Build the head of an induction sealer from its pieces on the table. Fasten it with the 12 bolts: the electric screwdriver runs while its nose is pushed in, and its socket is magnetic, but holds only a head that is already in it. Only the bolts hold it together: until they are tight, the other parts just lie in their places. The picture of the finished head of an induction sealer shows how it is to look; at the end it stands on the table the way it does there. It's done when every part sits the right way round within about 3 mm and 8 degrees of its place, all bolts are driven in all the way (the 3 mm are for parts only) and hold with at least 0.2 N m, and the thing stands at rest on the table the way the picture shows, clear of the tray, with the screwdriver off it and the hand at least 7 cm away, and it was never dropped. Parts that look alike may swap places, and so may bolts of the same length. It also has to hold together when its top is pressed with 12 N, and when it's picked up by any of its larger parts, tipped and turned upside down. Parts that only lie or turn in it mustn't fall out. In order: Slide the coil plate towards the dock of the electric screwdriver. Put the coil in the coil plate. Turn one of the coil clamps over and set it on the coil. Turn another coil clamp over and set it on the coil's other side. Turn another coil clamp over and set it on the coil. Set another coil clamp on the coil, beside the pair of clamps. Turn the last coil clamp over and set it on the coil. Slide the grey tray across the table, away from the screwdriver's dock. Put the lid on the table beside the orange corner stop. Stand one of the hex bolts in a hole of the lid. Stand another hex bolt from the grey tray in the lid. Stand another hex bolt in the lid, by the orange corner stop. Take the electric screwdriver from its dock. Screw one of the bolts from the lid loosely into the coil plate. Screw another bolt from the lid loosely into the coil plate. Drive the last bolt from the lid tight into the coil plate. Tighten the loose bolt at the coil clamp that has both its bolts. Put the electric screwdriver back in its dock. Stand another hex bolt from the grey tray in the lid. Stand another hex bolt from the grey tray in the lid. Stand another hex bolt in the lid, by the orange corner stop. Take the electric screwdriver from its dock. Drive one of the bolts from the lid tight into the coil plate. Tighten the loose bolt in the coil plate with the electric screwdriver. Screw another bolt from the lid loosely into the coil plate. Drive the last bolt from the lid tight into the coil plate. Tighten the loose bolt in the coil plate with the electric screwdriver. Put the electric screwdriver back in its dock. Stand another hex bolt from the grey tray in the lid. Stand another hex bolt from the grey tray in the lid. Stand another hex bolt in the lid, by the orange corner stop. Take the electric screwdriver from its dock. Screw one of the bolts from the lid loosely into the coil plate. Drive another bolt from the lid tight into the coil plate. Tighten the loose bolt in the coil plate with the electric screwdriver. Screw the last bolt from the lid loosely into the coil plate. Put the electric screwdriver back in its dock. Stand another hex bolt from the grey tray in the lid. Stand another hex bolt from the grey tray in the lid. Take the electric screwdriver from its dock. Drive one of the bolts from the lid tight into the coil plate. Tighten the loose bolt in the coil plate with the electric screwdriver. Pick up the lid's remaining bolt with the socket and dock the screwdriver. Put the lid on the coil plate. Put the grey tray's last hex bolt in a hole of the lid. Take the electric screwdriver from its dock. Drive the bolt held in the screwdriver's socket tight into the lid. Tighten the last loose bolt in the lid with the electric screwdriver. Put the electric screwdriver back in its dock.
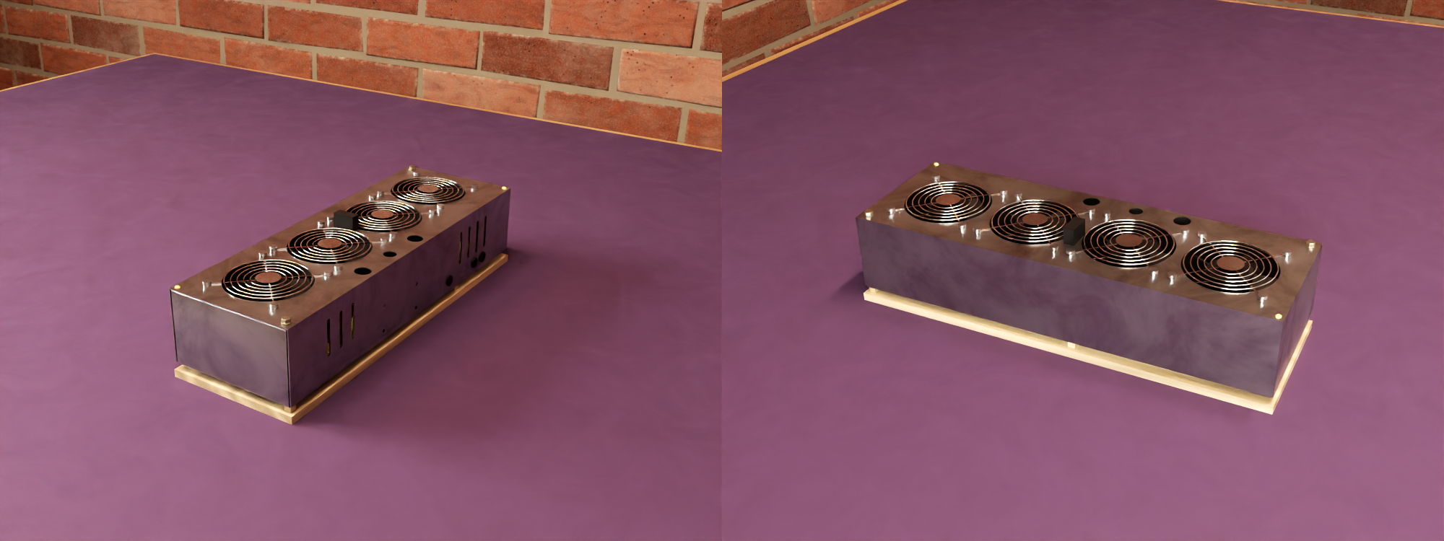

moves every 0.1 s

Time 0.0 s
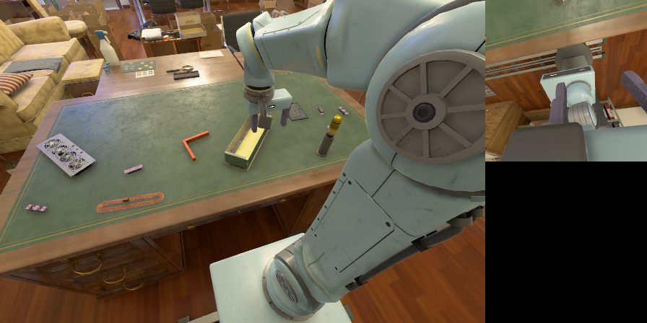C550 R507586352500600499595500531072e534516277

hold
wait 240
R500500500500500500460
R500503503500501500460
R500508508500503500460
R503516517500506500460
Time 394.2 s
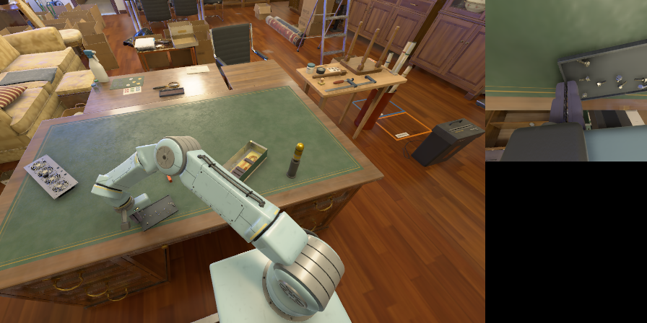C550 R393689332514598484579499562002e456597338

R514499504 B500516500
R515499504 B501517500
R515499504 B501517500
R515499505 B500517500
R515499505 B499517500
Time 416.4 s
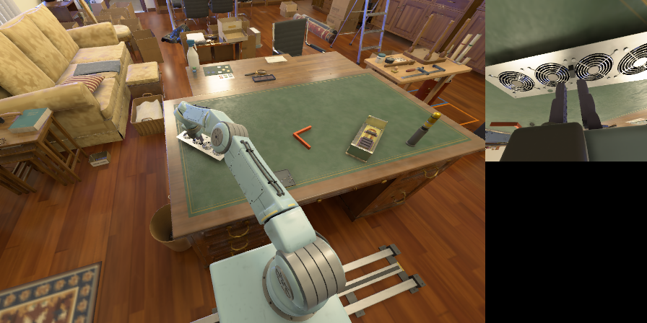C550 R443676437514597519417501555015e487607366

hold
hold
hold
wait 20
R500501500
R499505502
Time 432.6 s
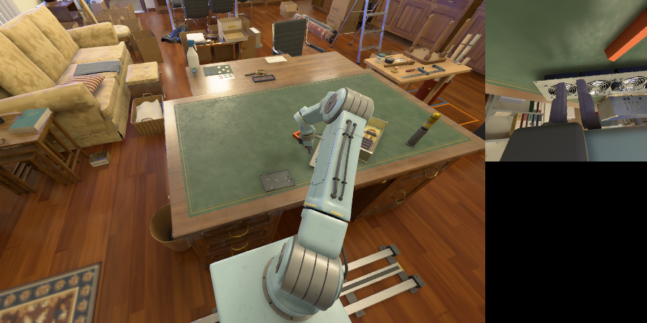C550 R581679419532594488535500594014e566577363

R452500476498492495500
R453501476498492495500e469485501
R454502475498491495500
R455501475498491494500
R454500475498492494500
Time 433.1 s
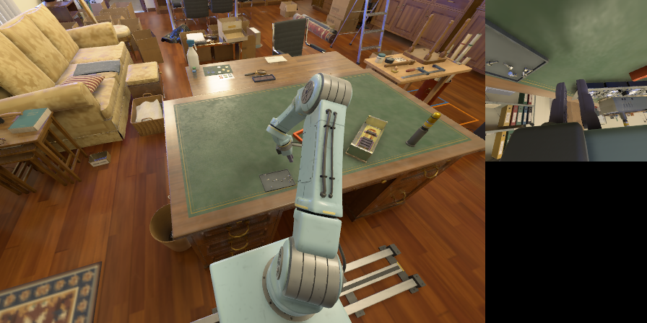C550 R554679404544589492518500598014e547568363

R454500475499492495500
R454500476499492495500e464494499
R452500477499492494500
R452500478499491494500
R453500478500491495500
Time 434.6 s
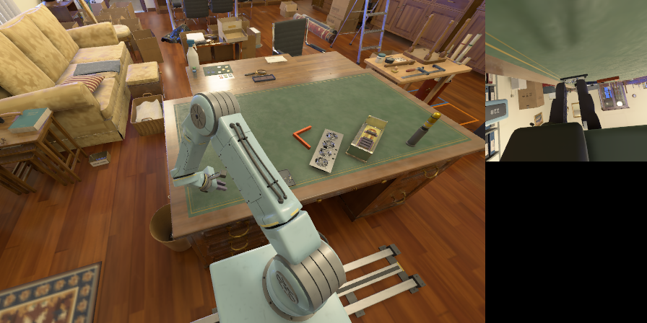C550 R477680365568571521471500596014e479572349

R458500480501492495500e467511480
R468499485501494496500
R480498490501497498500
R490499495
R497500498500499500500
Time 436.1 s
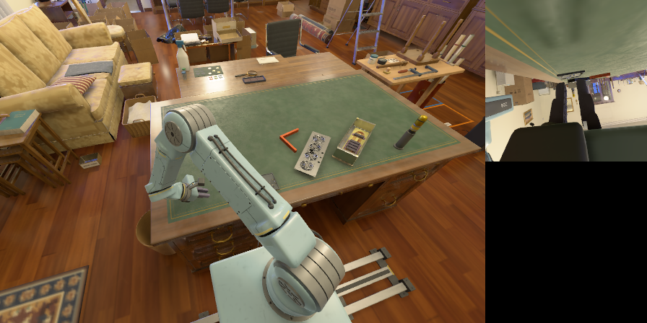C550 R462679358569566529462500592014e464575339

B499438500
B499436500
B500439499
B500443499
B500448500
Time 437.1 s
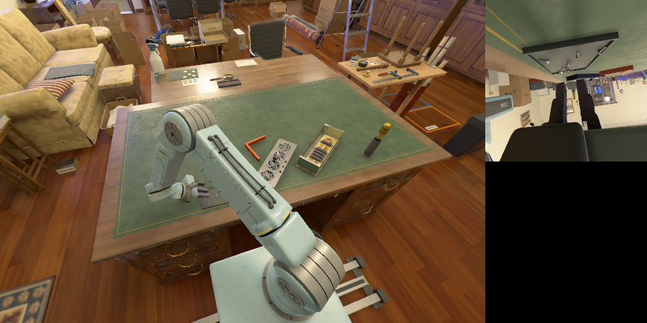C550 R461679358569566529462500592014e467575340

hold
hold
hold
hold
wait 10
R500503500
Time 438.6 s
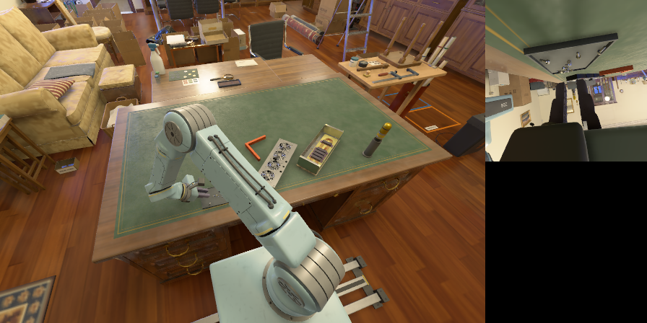C550 R462680358569566529462500592014e467575341

R500507501
R500508502
R500507502
R500504501
hold
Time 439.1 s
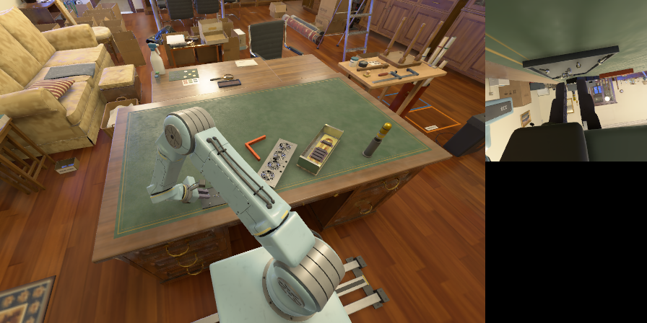C550 R462683358569566529462500592014e466578341

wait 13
R501501501
R504504501500499500500
R507507502
R510510505500499500500
R511510506500499500500
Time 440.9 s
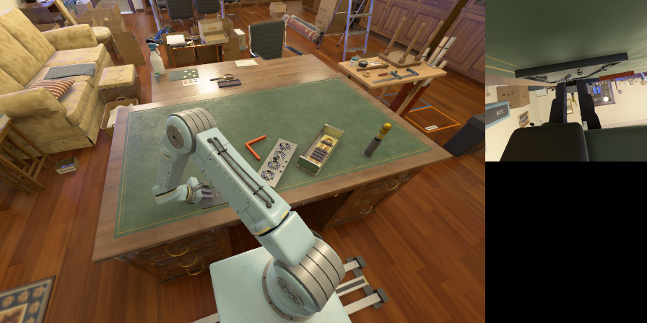C550 R465686360569566530460500592014e467579343

R508507504
R504502502
hold
R501500501
hold
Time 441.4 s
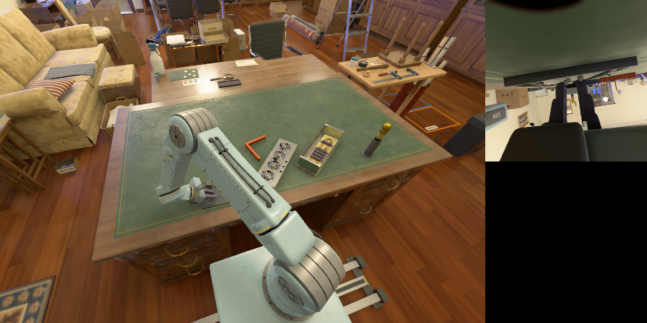C550 R467687361569566530460500592014e468580344

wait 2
R499501500
R499502500
R500502500
R500502500
R500502500
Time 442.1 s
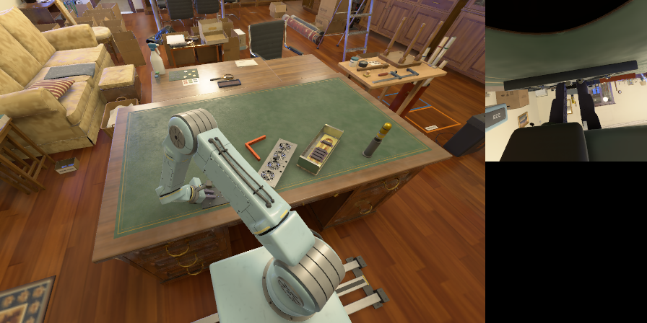C550 R467688361569566530460500592014e467581344

R500502500
R500500500
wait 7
R500500501500500500486
hold
hold
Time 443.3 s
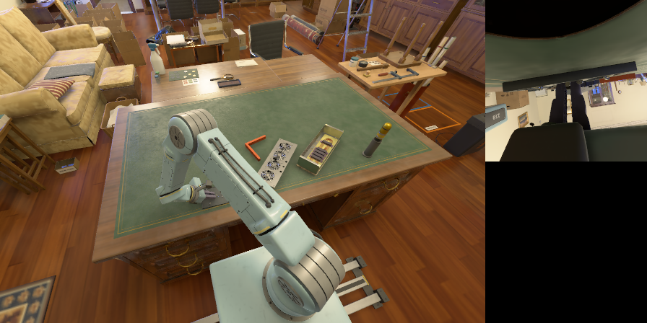C550 R467688361569566530460500592006e467581344

hold
hold
hold
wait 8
R500499500
R500496500
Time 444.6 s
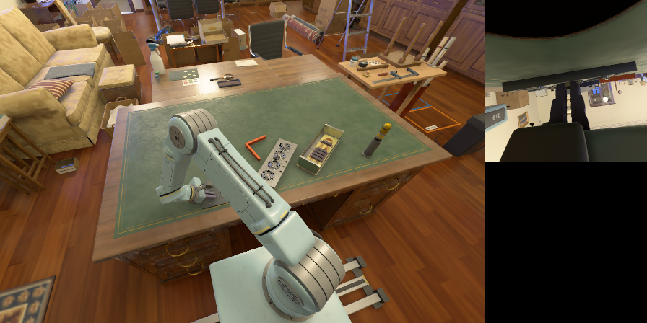C550 R467688361569566530460500592006e467581344

R501493500
R506488502499501503500
R514486505497503507500
R525488509495506513500
R534492514493508518500
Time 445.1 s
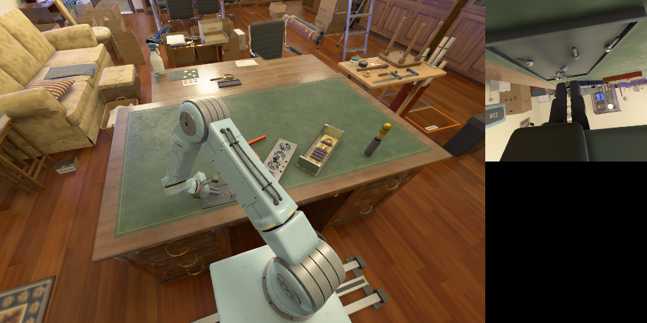C550 R473682363562574524464500593006e478572348

R539495517492509521500
R541497518493509523500
R542497518494509523500
R541496519495509523500e566480505
R541496519496510524500e560480498
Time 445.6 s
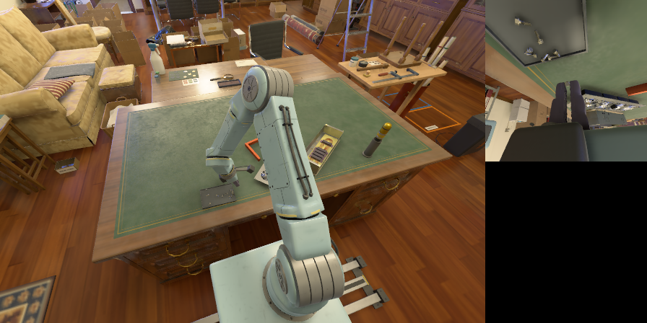C550 R492681372533594507478501598006e515559357

R542495518496510524500e561485497
R539495518497509523500e564493497
R535496518498508521500e567501497
R529497515499507517500e560506497
R522499510500505513500
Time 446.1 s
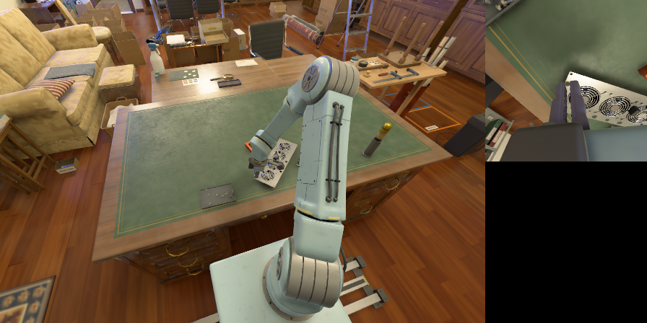C550 R512678382493600499495501600006e548556355

R512500505500503507500
R505500502500501503500
hold
hold
hold
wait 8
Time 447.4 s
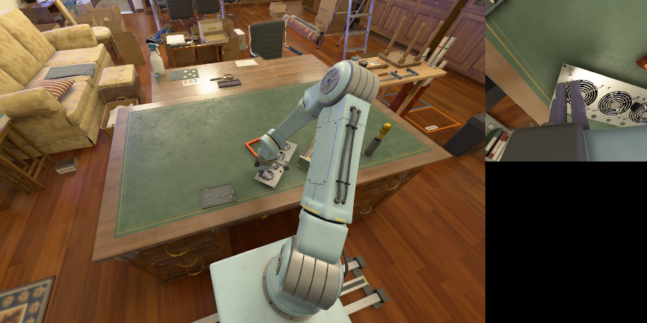C550 R517678383483599499498501600006e557558355

R498502500
R495505500
R491508500
R489508499
R491507499
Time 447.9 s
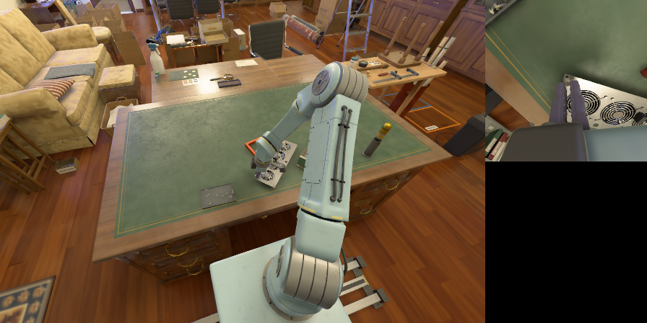C550 R513681383483599499498501600006e553560357

R495506500
R499504500
R501503499
R501503499
hold
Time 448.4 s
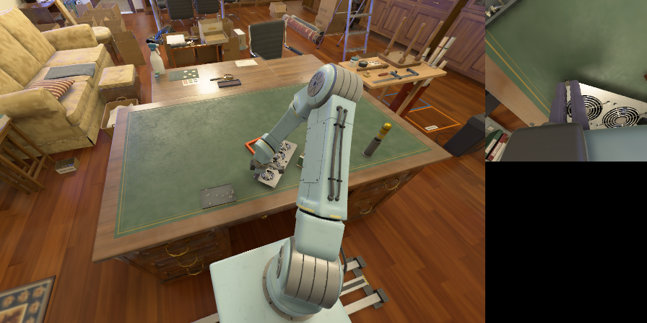C550 R512683383483599499498501600006e551561359

R500501500
R500502500
hold
R501502500
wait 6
R500500499
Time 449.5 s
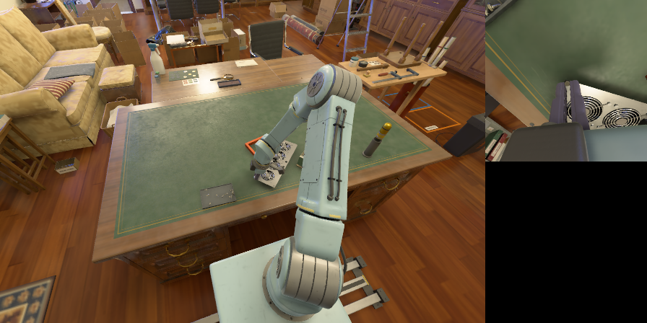C550 R513684383483599499498501600006e551562359

R500501499
R500501500
R499501500499500500514
R499500500499500500506
R500500500500500500500
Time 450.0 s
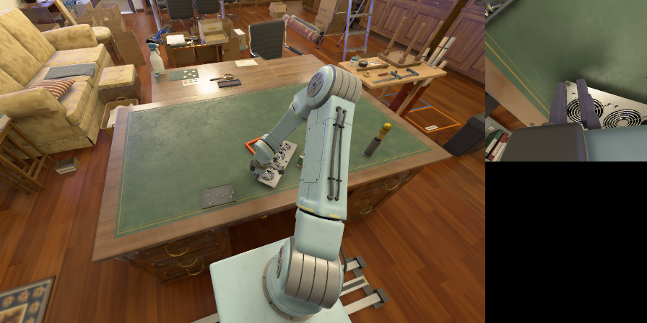C550 R512684383483599498498501600021e551562359

hold
hold
hold
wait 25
R500499500
R500496499
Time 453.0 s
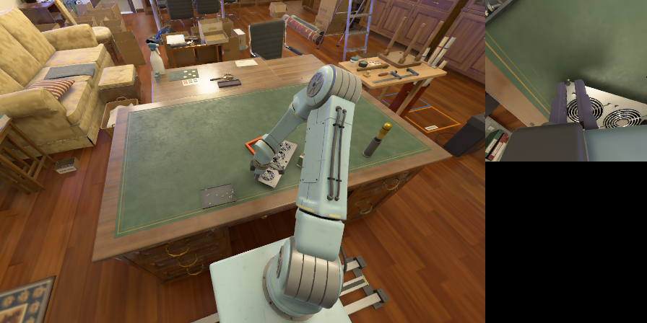C550 R512684383483599499498501600012e551562359

R500493499
R499490499500501499500
R496490498500502496500
R486493495500504491500
R475498492499507486500e441490499
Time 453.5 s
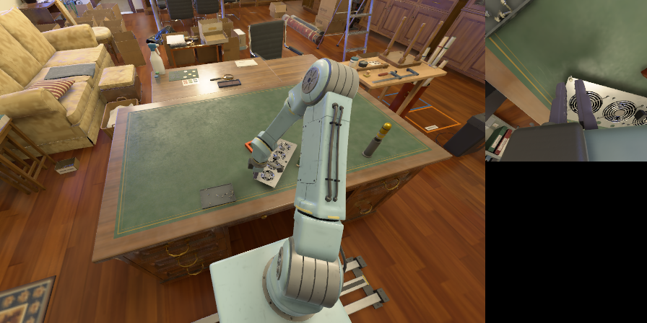C550 R510680382490599499501501600012e543557357

R468502489498509481500e434497500
R466504487498511478500e435506501
R461505485497512476500
R458506483495512474500e432522500
R455505481494513473500
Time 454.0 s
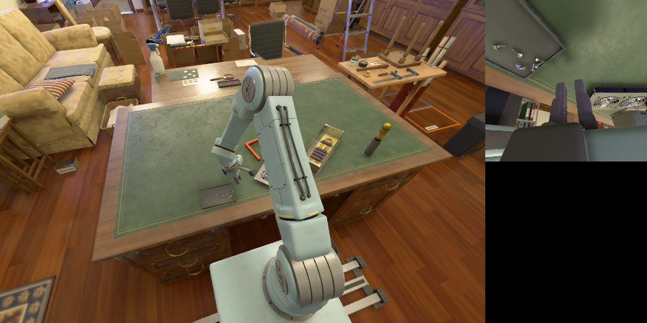C550 R491682374530595492522501598012e508561357

R455504480493513474500
R456503480491512475500
R458504481490512476500
R465503484491510481500
R475501489493507487500
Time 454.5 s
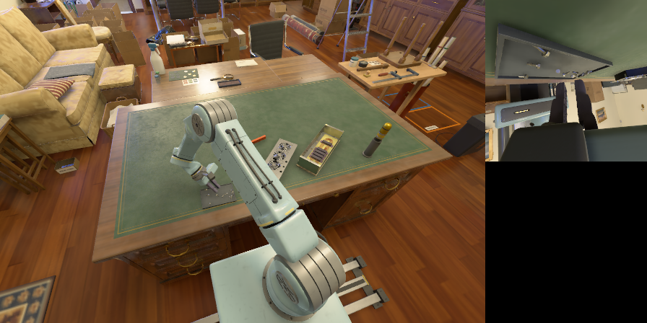C550 R468683364563571470544500590012e478581353

R486500495496504493500
R494501498
hold
hold
hold
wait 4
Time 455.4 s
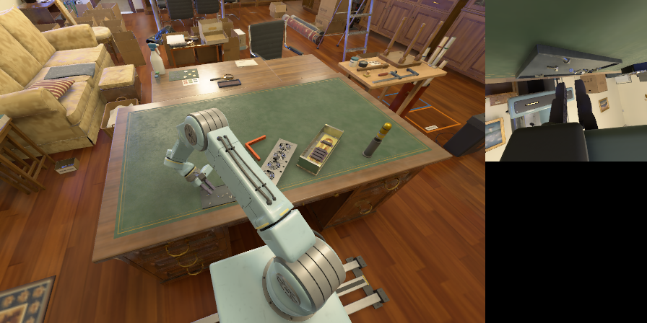C550 R464683363566566465547500588012e474586352

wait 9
R502501500
R505504498
R508508496500499500500
R510511495500498500500
R509510496500498500500
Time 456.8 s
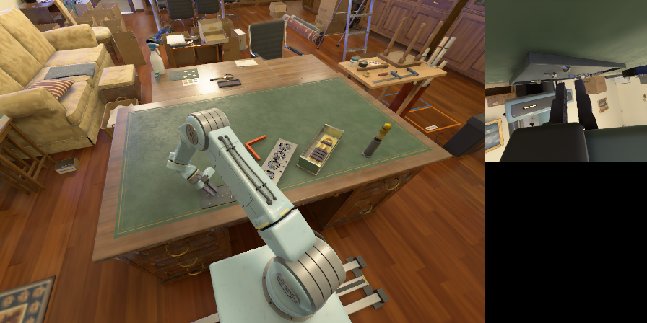C550 R468686361567566466546500589012e475587353

R507506498
R504502499
R502500500
hold
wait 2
R500501500
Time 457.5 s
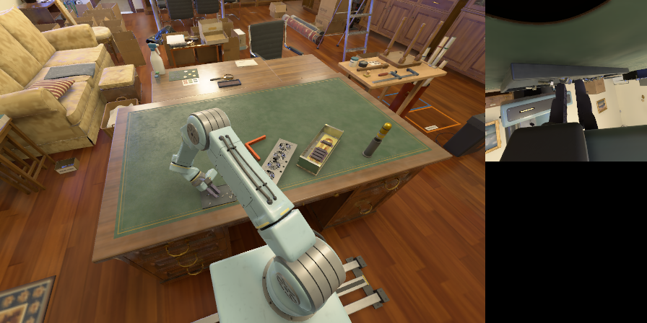C550 R470688361567566467545500589012e475587353

hold
R501502501
R500502501
R500502501
R500500500
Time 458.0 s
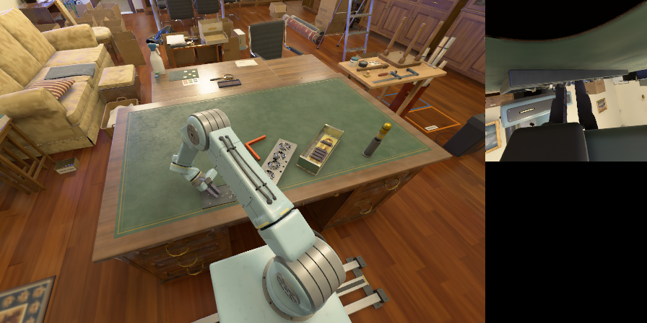C550 R470688361567566467545500589012e475587353

hold
R500500500
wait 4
R500500501
hold
R500500501500500499488
hold
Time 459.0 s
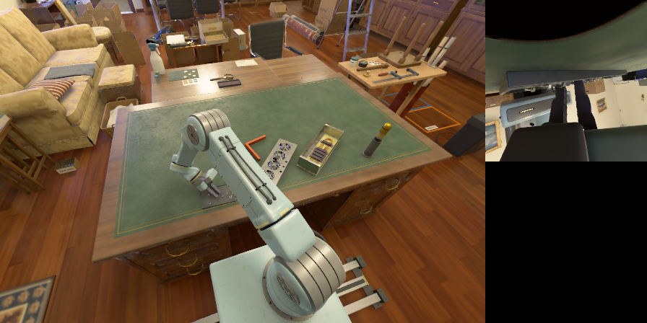C550 R470688362567566467545500589006e475588353

hold
hold
hold
hold
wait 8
R500497500
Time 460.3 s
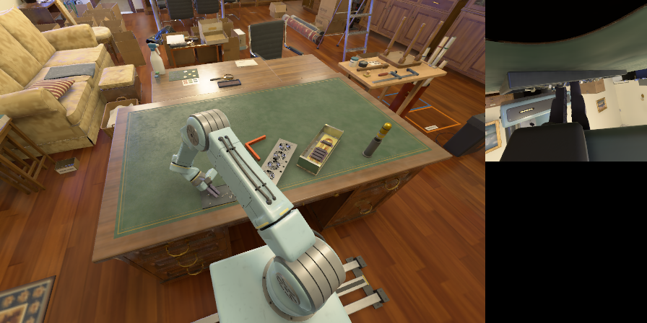C550 R470688362568566467545500589006e475588353

R500493500
R501489499
R502486499
R504488500500501502500
R507493501501502503500
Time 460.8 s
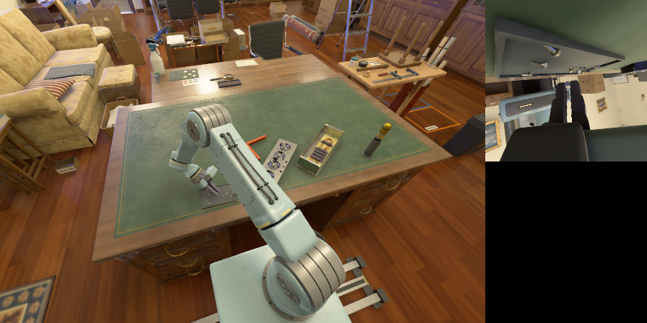C550 R471683361567567466545500589006e477582353

R518496502504504507500
R528498502507507511500
R538498504509510515500
R544500506511512518500
R547500505513512518500
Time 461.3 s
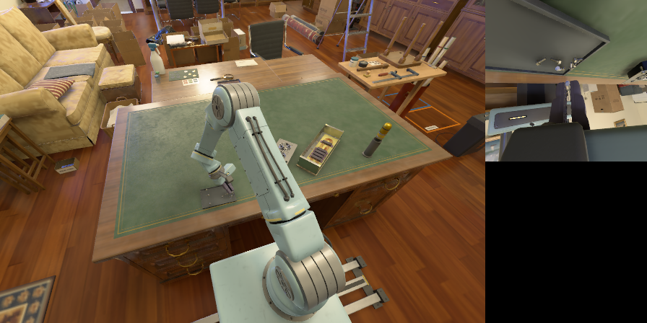C550 R485682363549581468555500583006e497568356

R547499504514512517500
R547497504515512517500
R550496505515512516500
R549496506516512515500
R547497507517512515500
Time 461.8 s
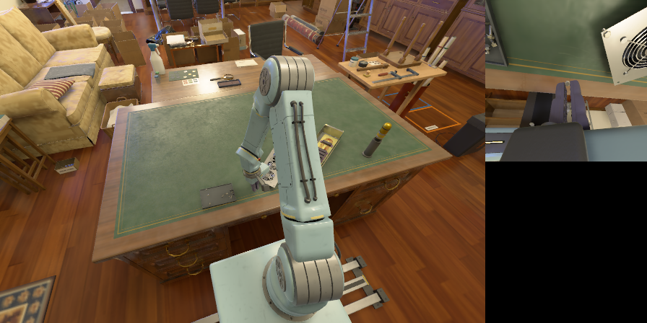C550 R514681366511599488575500567006e523553353

R546498507517511514500
R542499507516510511500
R531498505512508508500
R521498502508505505500
R512499501505503502500
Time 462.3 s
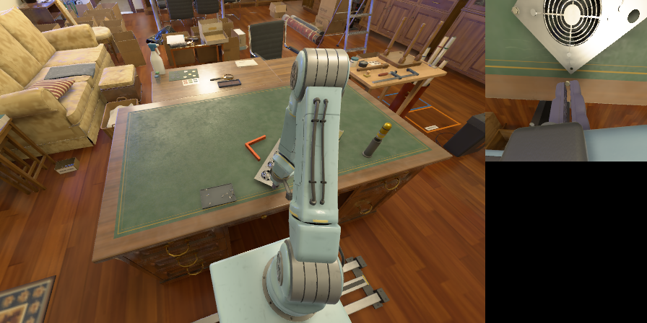C550 R533680368492599512585500553006e537549350

R503500501502501501500
hold
R500500500
hold
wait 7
R500501501
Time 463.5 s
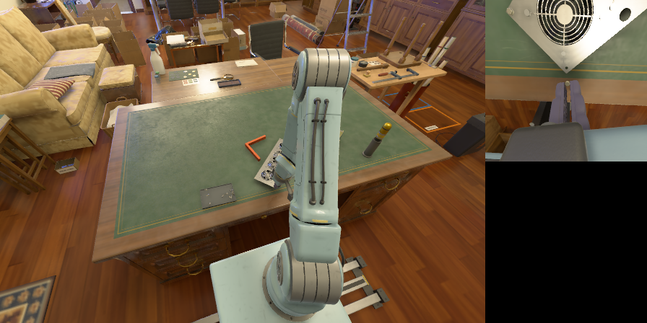C550 R534680369491599514585500552006e537549350

R498502503
R496504506
R495506509
R496507509
R498505505
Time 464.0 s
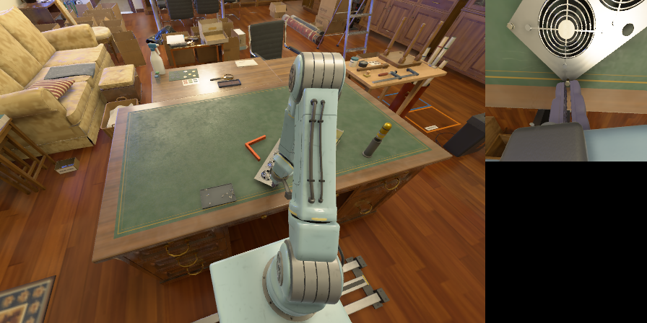C550 R532683372491599514585500552006e536551353

R500503502
R500502500
R500502500
hold
R500501500
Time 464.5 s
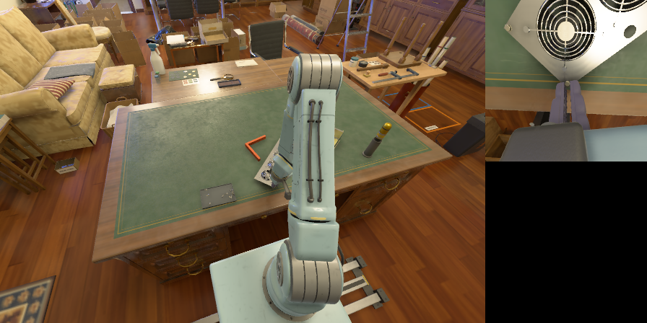C550 R532683372491599514585500552006e536552354

R500501500
R500501500
R501501500
hold
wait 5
R500500499
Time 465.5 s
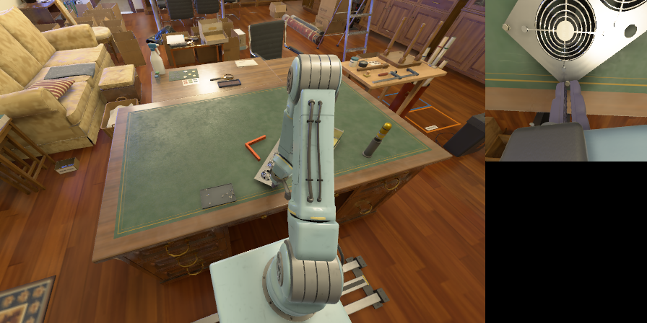C550 R532684372491599514585500552006e536553354

hold
R500501500
R500501500500500500514
R500500500500500500506
hold
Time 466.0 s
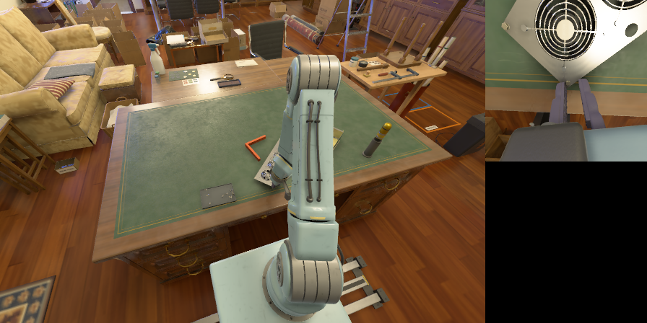C550 R532684372491599514585500552011e535553354

hold
hold
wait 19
R499500500
R499499500
R499495499
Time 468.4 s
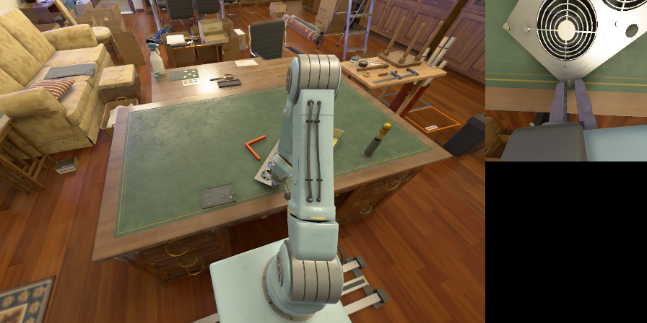C550 R532684372491599514585500552012e535553354

R499491499
R498489499499502499500
R495491499497506499500
R490494498494513497500
R486498497490520496500
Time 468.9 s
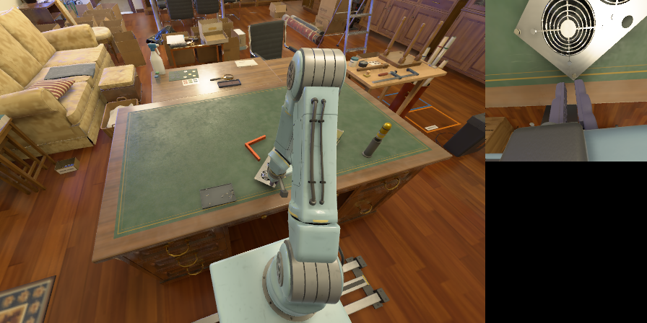C550 R529679371497600508592500539012e535549351

R479501495486526496500
R477503495484530497500
R473504497483532498500
R472504498483531500500e506515513
R472503496483532502500
